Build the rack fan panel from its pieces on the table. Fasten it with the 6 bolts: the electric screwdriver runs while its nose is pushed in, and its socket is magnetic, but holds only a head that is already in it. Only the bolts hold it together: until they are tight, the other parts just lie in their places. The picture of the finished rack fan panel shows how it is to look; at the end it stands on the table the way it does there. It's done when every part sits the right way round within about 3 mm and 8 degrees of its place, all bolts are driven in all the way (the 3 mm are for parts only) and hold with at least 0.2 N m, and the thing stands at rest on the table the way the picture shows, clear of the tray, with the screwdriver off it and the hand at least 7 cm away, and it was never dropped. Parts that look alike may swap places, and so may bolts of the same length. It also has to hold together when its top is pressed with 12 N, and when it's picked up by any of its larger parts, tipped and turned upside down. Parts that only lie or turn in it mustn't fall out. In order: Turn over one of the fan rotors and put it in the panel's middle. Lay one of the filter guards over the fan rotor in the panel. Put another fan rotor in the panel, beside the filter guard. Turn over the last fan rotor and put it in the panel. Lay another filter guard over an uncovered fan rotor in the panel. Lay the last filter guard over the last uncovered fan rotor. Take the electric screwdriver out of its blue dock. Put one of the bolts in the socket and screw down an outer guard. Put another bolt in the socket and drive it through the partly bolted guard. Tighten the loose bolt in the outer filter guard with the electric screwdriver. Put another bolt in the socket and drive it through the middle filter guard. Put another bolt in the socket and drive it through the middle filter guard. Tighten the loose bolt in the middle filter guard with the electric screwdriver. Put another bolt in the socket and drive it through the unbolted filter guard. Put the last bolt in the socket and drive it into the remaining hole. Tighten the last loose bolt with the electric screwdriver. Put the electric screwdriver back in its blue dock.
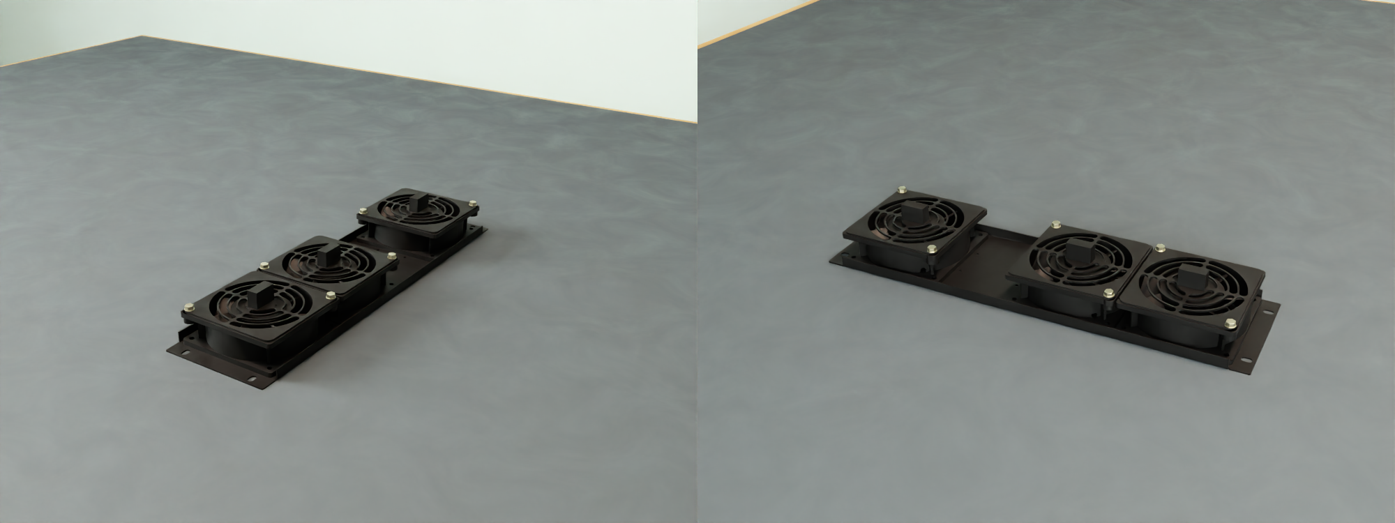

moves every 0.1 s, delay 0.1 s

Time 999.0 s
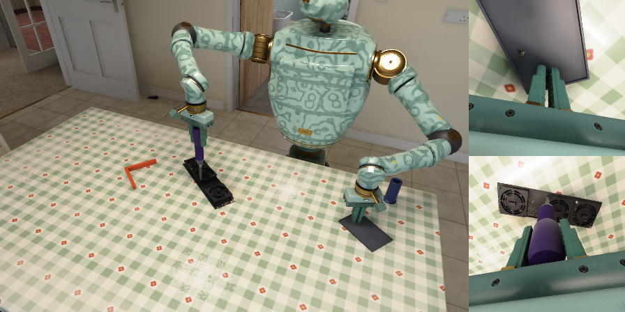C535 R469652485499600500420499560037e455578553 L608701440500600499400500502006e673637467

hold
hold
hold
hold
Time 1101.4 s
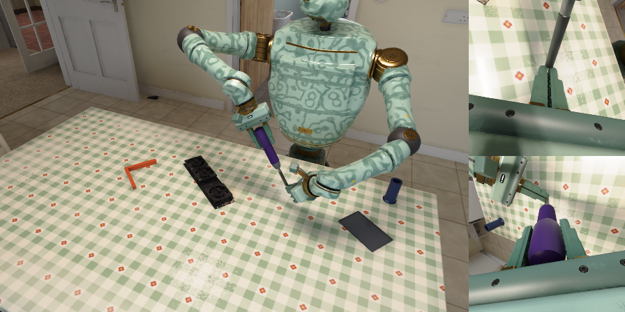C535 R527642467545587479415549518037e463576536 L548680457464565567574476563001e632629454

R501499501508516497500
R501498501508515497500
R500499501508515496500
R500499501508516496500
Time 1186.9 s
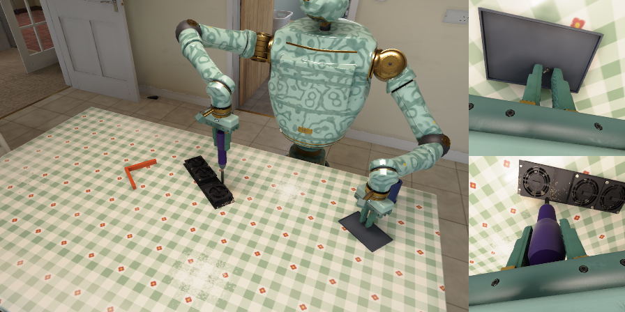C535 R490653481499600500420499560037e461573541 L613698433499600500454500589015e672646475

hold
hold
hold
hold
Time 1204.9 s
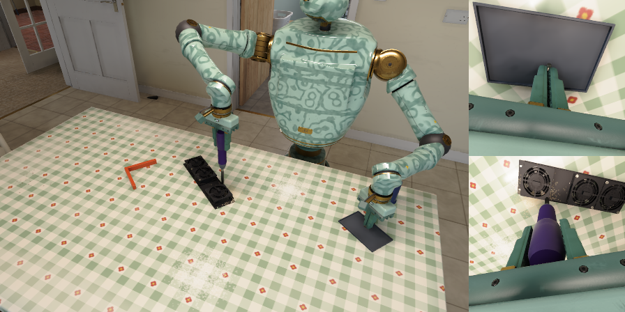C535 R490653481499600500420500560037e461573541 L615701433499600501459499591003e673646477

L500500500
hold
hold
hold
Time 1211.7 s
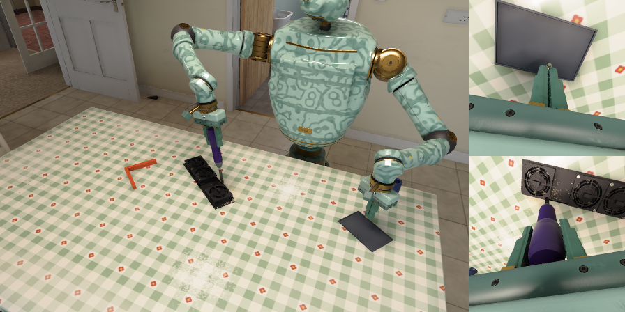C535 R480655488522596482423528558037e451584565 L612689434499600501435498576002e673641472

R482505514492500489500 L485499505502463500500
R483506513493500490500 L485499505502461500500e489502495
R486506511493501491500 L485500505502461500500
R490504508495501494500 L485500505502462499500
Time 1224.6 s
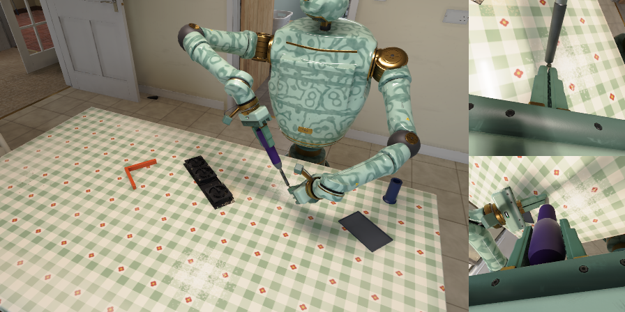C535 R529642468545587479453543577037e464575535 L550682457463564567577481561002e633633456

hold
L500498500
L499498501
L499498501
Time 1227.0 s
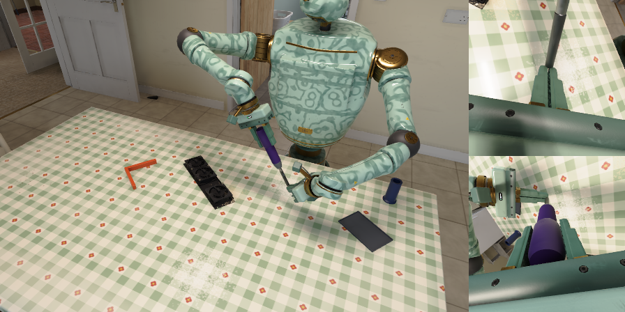C535 R529642467545587479421550537037e462579536 L549681457463564567577481561001e633632456

R500499500491484504500
R501498500491484504500
R500498501491484504500
R501498500491484504500
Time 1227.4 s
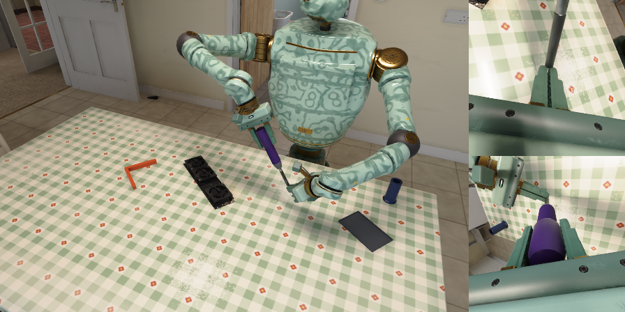C535 R529642467545587478413548509037e462582536 L549681457463564567577481561001e633632456

R501499500492485503500
R501498500492485504500
R500498501491484503500
R500498501491484503500
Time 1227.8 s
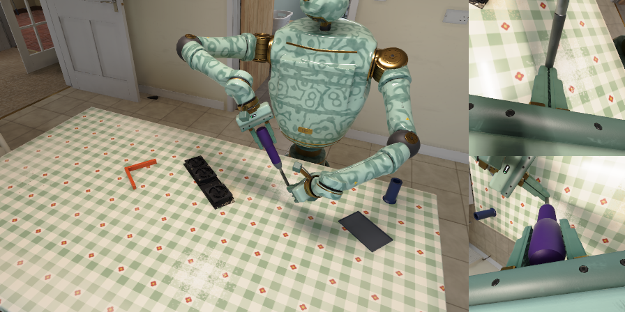C535 R529642467545587479411542482037e461585536 L549681457463564567577481561002e633632456

R500498500491485504500
R501498500495492502500
R501498500502505499500
R500498501504510497500 L500499501
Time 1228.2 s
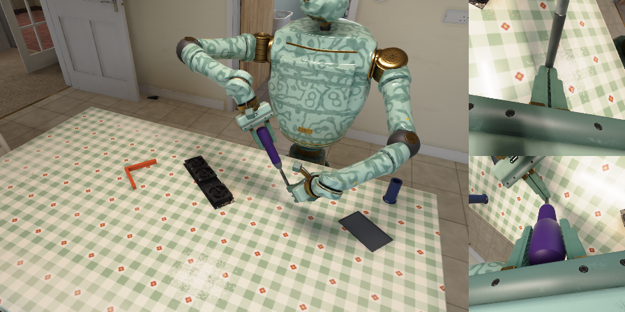C535 R529642467545587479411540477037e461586535 L549681457463564567577481561002e633632456

R500498501502506498500
hold
hold
hold
hold
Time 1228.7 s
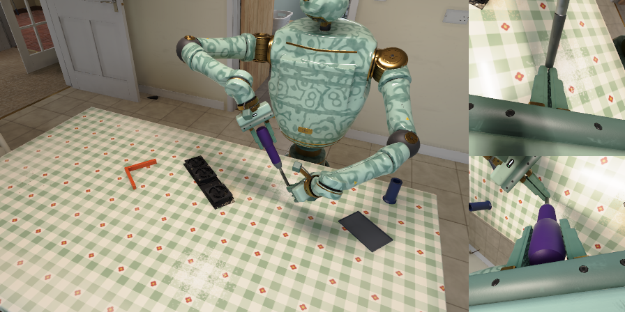C535 R529642467545587478411541480037e461585536 L549680457463564567577481561002e633632456

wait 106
L500500501500500500515
L500500501500500500513
hold
hold
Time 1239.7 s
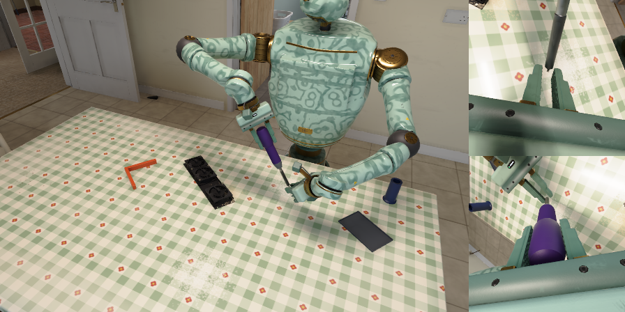C535 R529642467545586478411541480037e461585536 L549681458463564567577481561015e633632456

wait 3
L503497497
L506495492
R497495501500500500500 L512490485498500499500
R493490502500500501500 L520484480497500498500
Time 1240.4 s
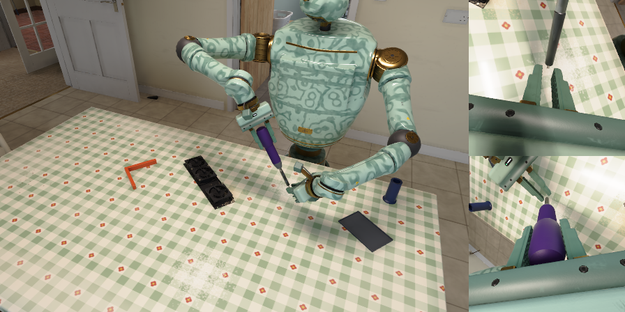C535 R528641467545587478411541480037e461585536 L552679454463565567577481561015e634631455

R481490500502500504500 L531483479493500496500
R466495495504500509500 L541487482488500493500
R455499490506500514500e505485495 L546490483485500492500
R449502488507500516500 L546491482484500491500e537484499
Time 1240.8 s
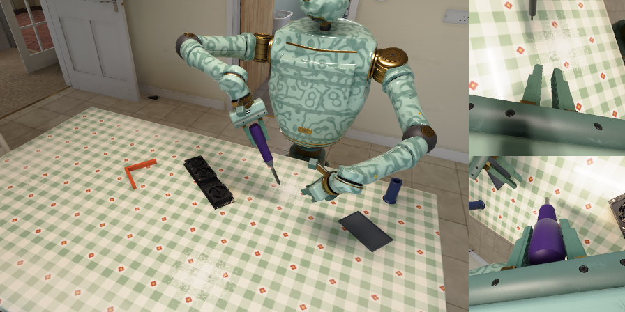C535 R518639465536591482407533482037e461581536 L566673446468575557575484564015e649624451

R446503486507500517500 L546491482485501491500
R446503487507500517500 L546488483485501491500
R450508489507500517500 L548492485484500490500
R454509488506500515500 L547490483484500491500
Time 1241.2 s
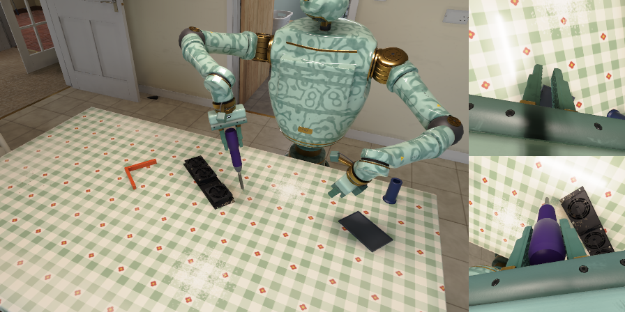C535 R492642459509599495402508485037e466577530 L589668437481592534574490567015e664615453

R469513492504500510500 L547490483485500491500
R486517497501500505500 L548489484485500491500
R496515500500500502500 L544489485485500491500
R499509501 L540490486487500492500
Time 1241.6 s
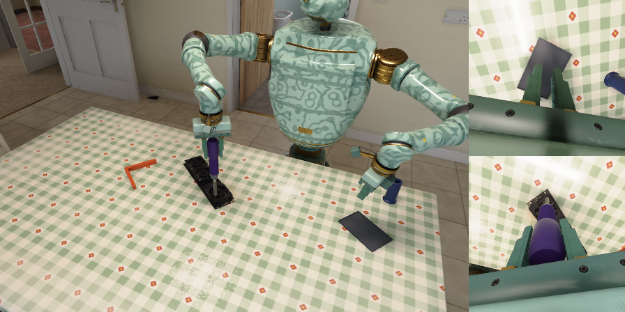C535 R483649457500600499401500485037e468580527 L609664430493599512573497569015e677608458

R500504501 L532492488490500494500
L521494492493500496500
L510496497496500497500
L504498499
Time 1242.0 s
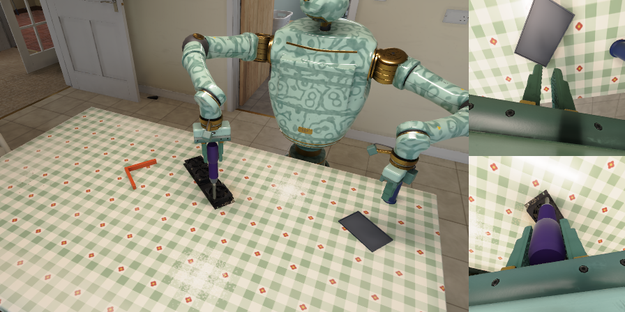C535 R483650457500600499401500485037e468581527 L618662426499600501572500569015e683606461

hold
hold
hold
hold
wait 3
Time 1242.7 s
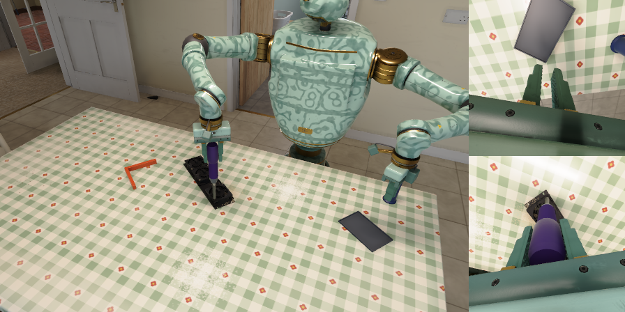C535 R483650457500600499401500485037e468581527 L619662426500600501572499569015e683606461

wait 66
R500498501
R498499502
hold
R499500501
hold
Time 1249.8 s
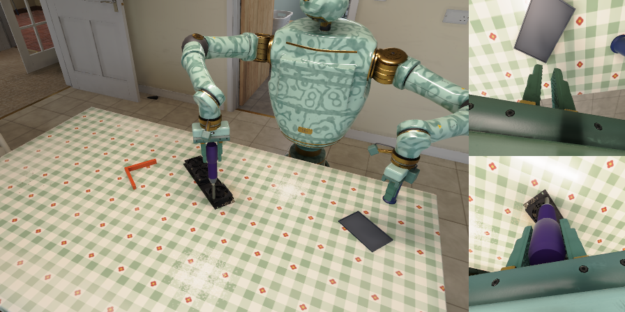C535 R483651457500600499401500485037e467581527 L618662426500600501572499569015e683606461

R500500501
hold
R500500501
R500500501
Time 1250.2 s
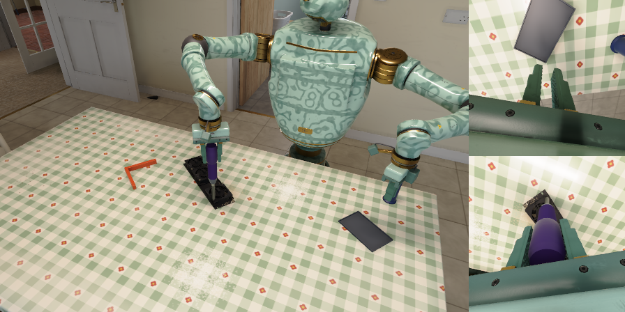C535 R482651457500600499401500485037e467582527 L619662426500600501572499569015e683606461

hold
hold
hold
hold
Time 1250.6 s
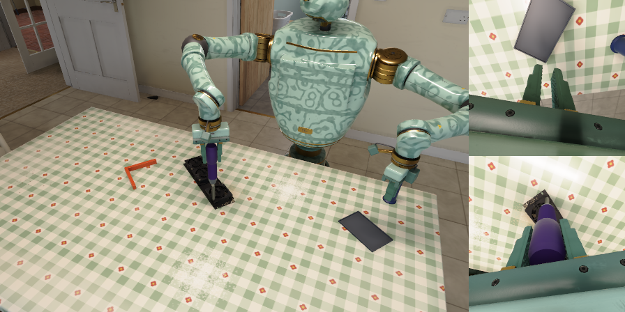C535 R482651457500600499401500485037e467582527 L619662426500600501572499569015e683606461

hold
hold
hold
hold
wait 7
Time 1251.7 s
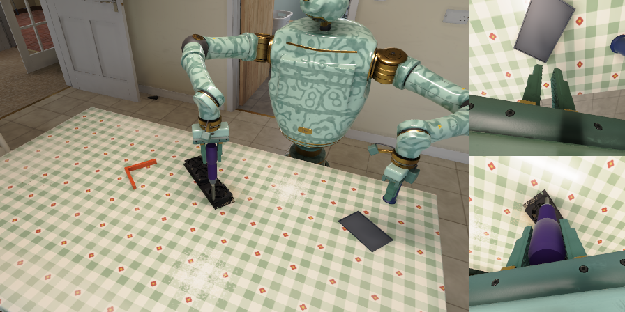C535 R482651457500600498401500485037e467582527 L619662426500600501572499569015e683606461

hold
hold
hold
hold
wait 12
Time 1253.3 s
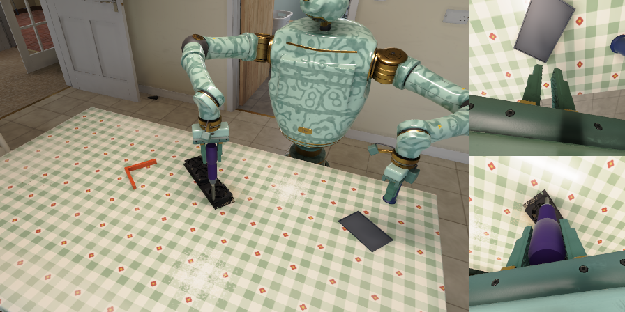C535 R482651457500600499401500485037e467582527 L619662426500600501572499569015e683606461

hold
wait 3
R501499500
R502499500
R503499500
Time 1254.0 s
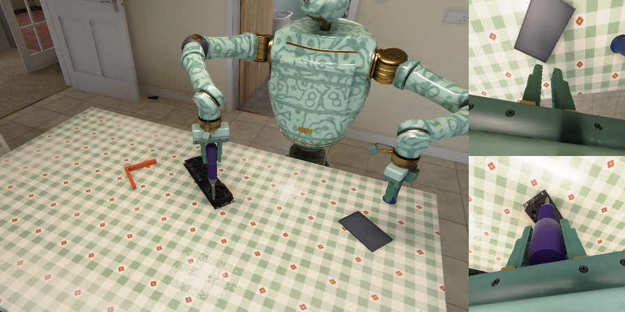C535 R483651457500600499401499485037e467582527 L619662426500600501572499569015e683606461

R503499500500500500500
hold
R500498500
hold
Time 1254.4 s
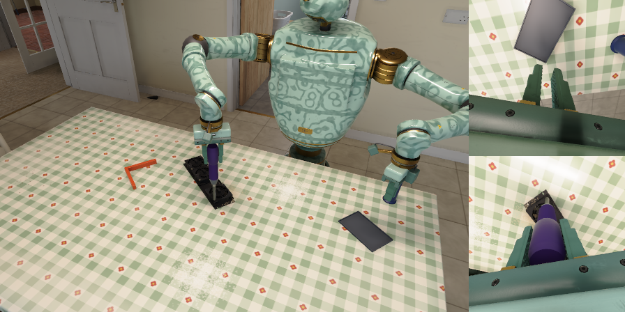C535 R483652457500600499401499485037e468582527 L619662426500600501572499569015e683606461

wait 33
R501499500
R502499500
R502499500
R500499501
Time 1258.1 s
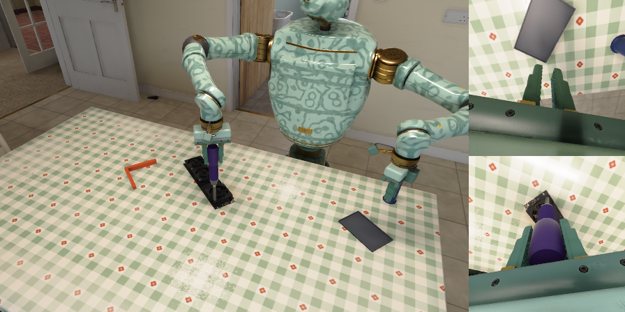C535 R484652457499600499401499485037e468582526 L619662426500600501572499569015e683606461

R499498502
R499498501
R500499499
R501499500
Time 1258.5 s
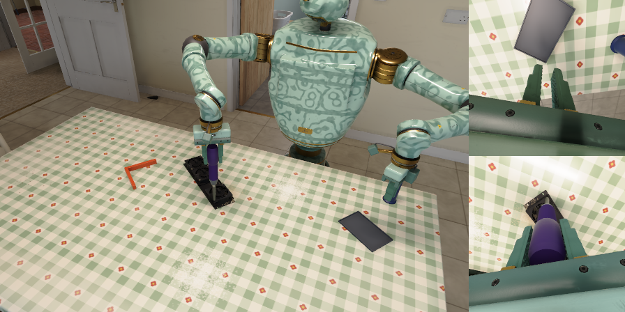C535 R483652456499600499401499485037e468582526 L619662426500600501572499569015e683606461

R502499502
R500499502
R498499500
hold
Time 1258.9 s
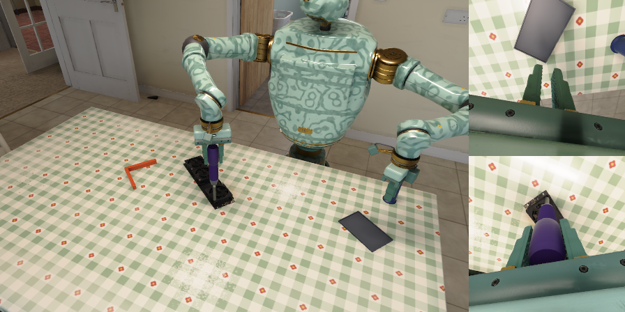C535 R483652457500600499401500485037e468582526 L619662426500600501572499569015e683606461

R501499501
hold
hold
R500499500
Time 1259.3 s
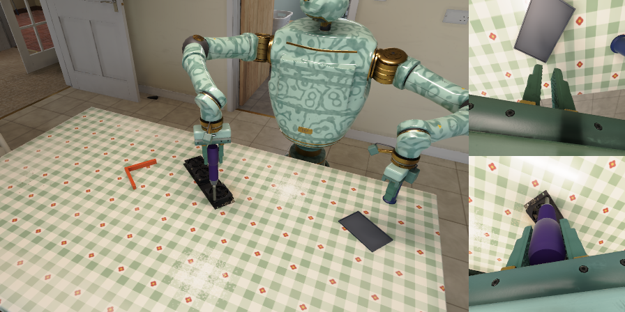C535 R483652457500600499401499485037e468582527 L619662426500600501572499569015e683606461

hold
hold
hold
hold
hold
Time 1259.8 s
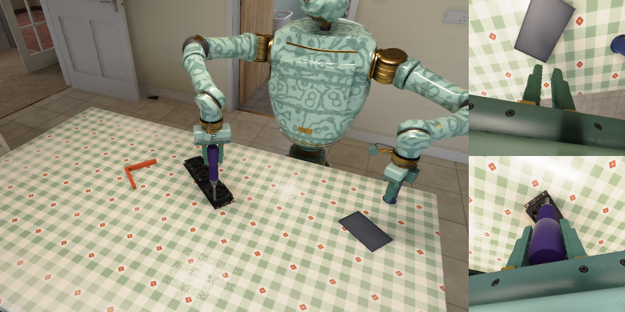C535 R483652457500600499401499485037e468582526 L619662426500600501572499569015e683606461

hold
hold
hold
hold
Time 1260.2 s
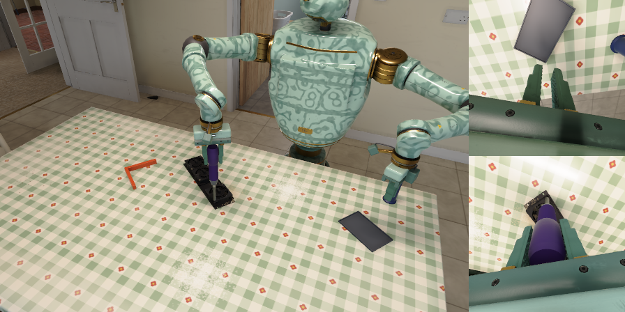C535 R483652457500600499401499485037e468582526 L619662426500600501572499569015e683606461

hold
hold
hold
hold
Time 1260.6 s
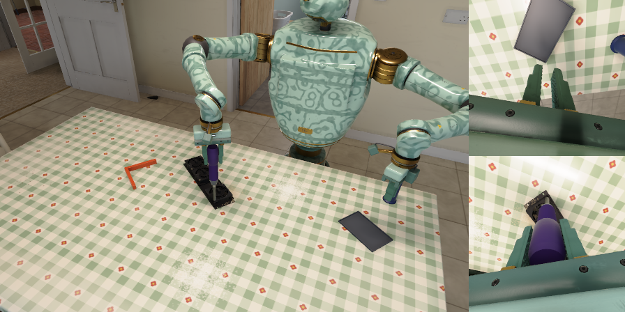C535 R483652457500600499401499485037e468582526 L619662426500600501572499569015e683606461

hold
hold
hold
hold
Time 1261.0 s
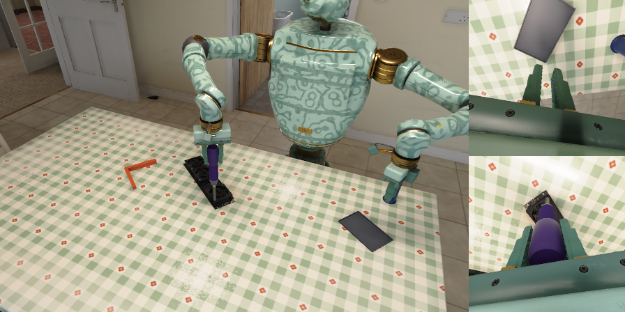C535 R483652457500600499401499485037e468582526 L619662426500600501572499569015e683606461

hold
hold
hold
hold
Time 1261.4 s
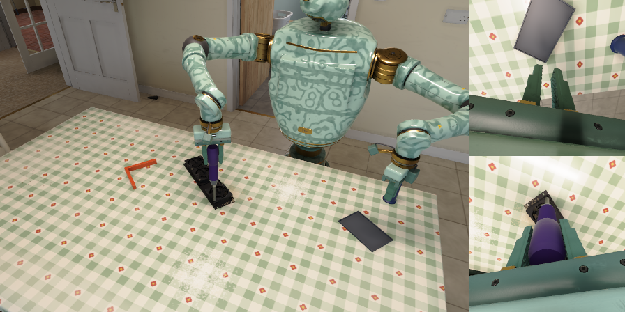C535 R483652457500600499401499485037e468582526 L619662426500600501572499569015e683606461

hold
hold
hold
hold
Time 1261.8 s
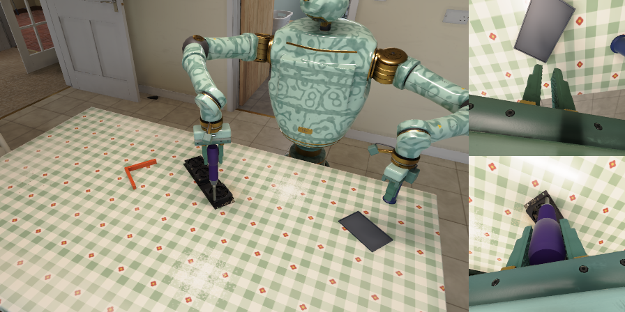C535 R483652457500600499401499485037e468582526 L619662426500600501572499569015e683606461

hold
hold
hold
hold
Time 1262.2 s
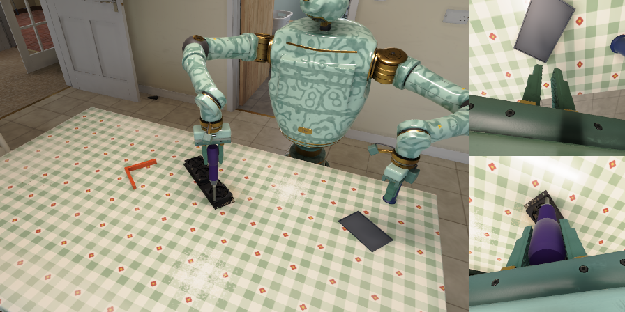C535 R483652457500600499401499485037e468582526 L619662426500600501572499569015e683606461

hold
hold
hold
hold
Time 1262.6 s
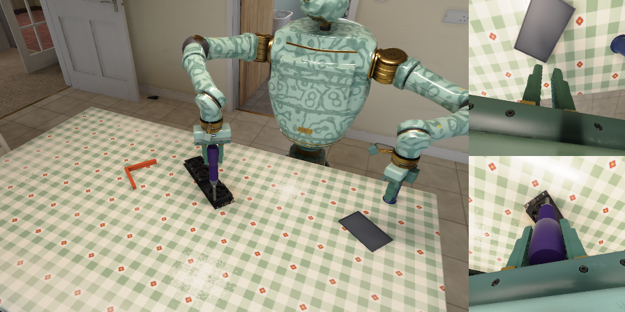C535 R483652457500600499401499485037e468582526 L619662426500600501572499569015e683606461

R500501501
R500502501
R500503500
R500503500
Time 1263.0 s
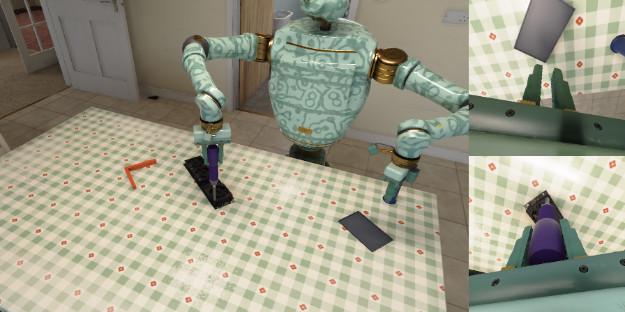C535 R483653457500600499401499485037e468582526 L619661426500600501572499569015e683606461

hold
hold
hold
hold
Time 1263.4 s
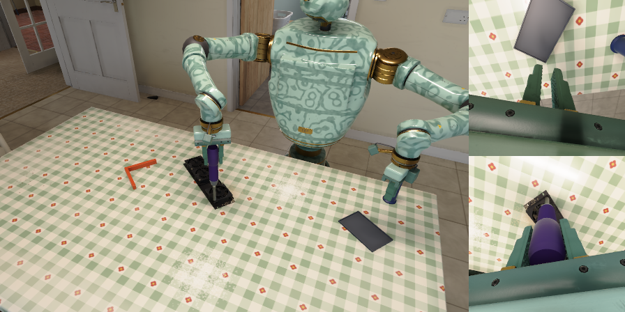C535 R484653457499600499401499485037e468582526 L619662426500600501572499569015e683606461

hold
hold
R500502501
hold
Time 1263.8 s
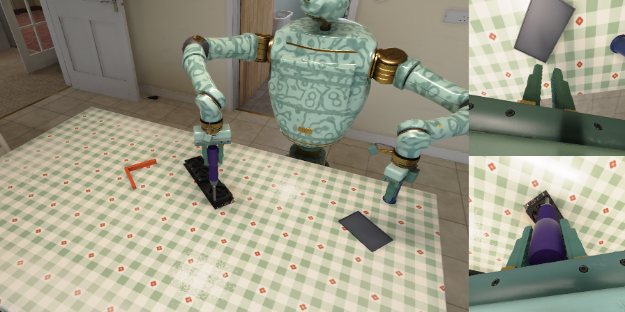C535 R484653457499600499401499485037e468583526 L619662426500600501572499569015e683606461

hold
hold
hold
hold
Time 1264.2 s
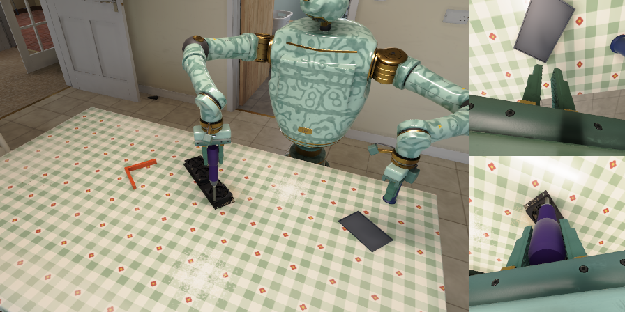C535 R483653457499600499401499485037e468583526 L619662426500600501572499569015e683606461

hold
R500503500
hold
hold
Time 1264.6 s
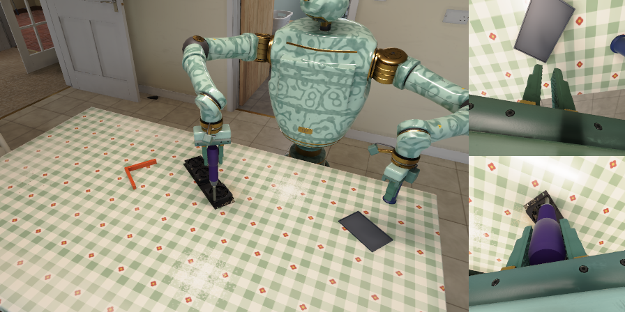C535 R483653457499600499401499485037e468583526 L619661426500600501572499569015e683606461

hold
hold
R500503501
hold
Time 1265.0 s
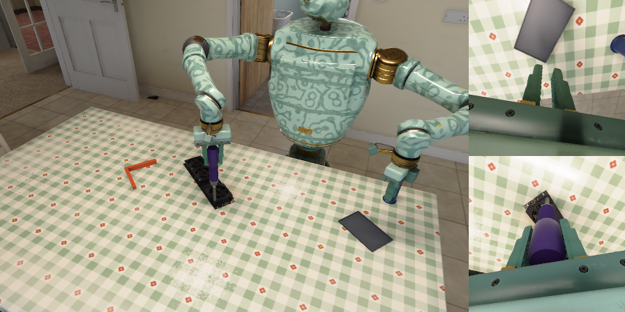C535 R484653457499600499401499485037e468583526 L619662426500600501572499569015e683606461

hold
hold
hold
hold
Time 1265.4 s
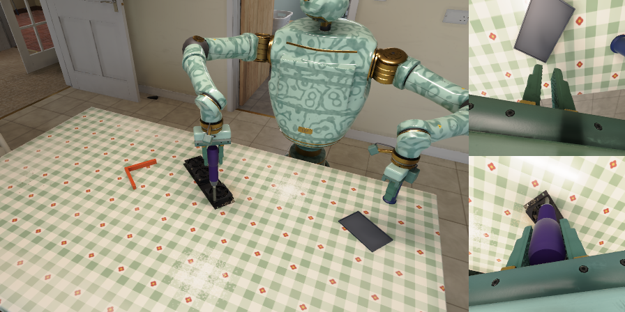C535 R483653457499600499401499485037e468583526 L619662426500600501572499569015e683606461

hold
hold
hold
R500503500
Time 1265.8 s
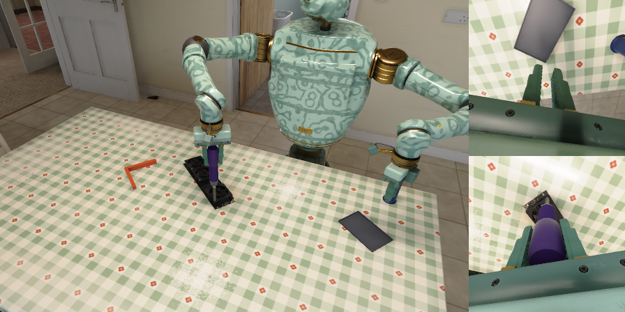C535 R483653457499600499401499485037e468583526 L619662426500600501572499569015e683606461

hold
hold
hold
hold
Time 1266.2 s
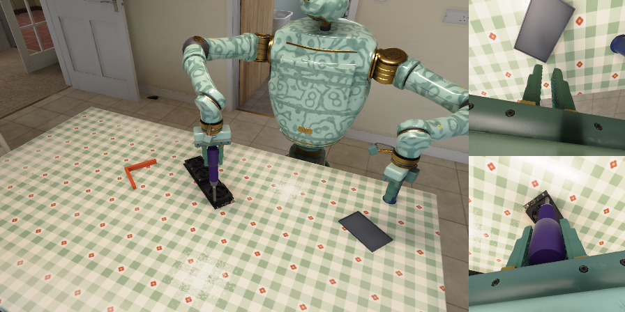C535 R483654457500600499401499484037e468583526 L619662426500600501572499569015e683606461

hold
hold
hold
hold
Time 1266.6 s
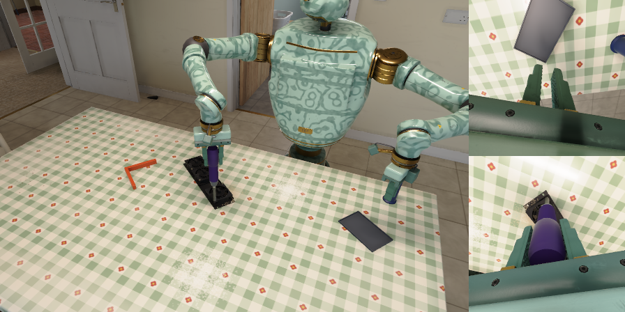C535 R483654457499600499401499485037e468583526 L619662426500600501572499569015e683606461

hold
R500501501
R500500500
R500499500
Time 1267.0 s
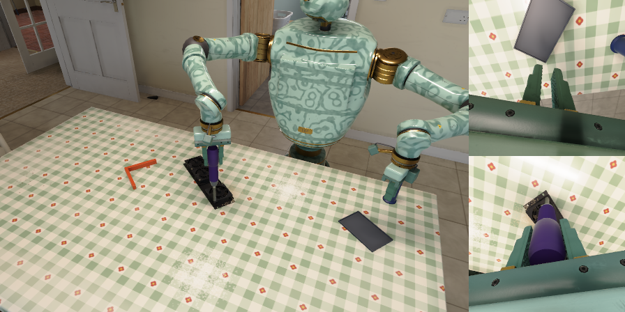C535 R483653457500600499401499485037e468583526 L619662426500600501572499569015e683606461

R500498500
hold
hold
hold
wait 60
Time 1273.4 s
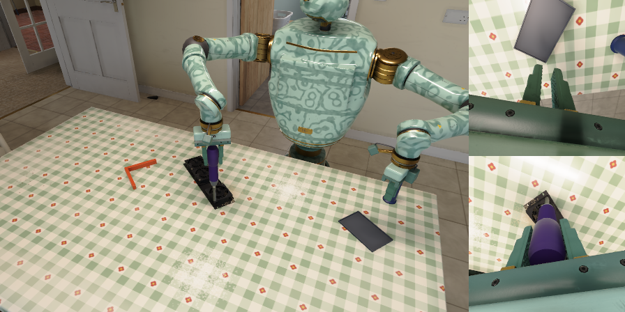C535 R483653457500600499401499485037e468583526 L619662426500600501572499569015e683606461

hold
hold
hold
hold
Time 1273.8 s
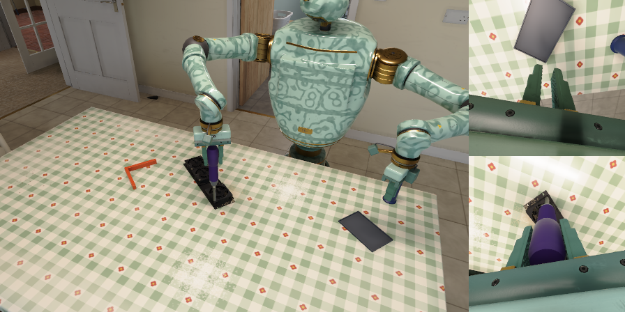C535 R483653457500600499401499485037e468583526 L619662426500600501572499569015e683606461

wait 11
R502498501
R504499501499500503500
R508499501499500505500
R514500502499500509500
